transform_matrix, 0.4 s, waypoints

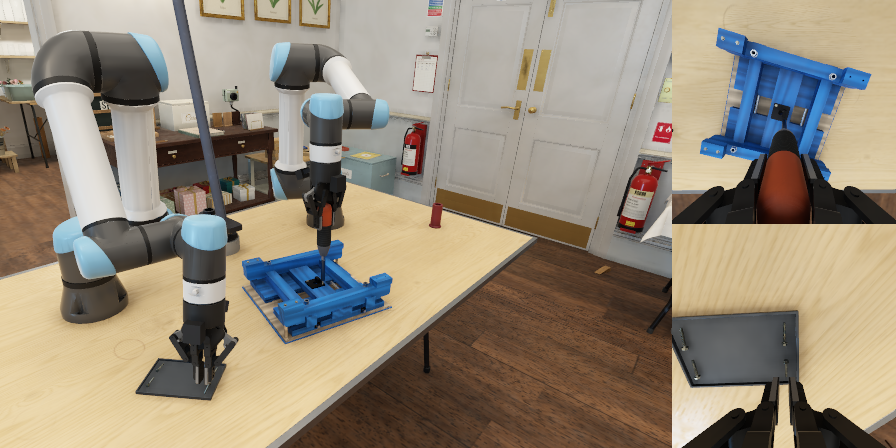R 507 -377 51, 9 -15 -98, 81 58 -1, 10. L 434 21 237, 1 0 -100, 0 100 0, 36. Camera 1106 -685 624, -62 69 -38, 73 68 4
right matrix: -0.573 0.815 0.094 0.507 0.800 0.580 -0.153 -0.377 -0.179 -0.013 -0.984 0.051; gripper: 0.010
left matrix: -1.000 0.001 0.011 0.434 0.001 1.000 0.003 0.021 -0.011 0.003 -1.000 0.237; gripper: 0.036

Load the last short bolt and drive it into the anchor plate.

right matrix: -0.572 0.815 0.093 0.507 0.800 0.580 -0.153 -0.378 -0.179 -0.013 -0.984 0.050
left matrix: -1.000 0.001 0.012 0.434 0.001 1.000 0.003 0.021 -0.012 0.003 -1.000 0.228; gripper: 0.001
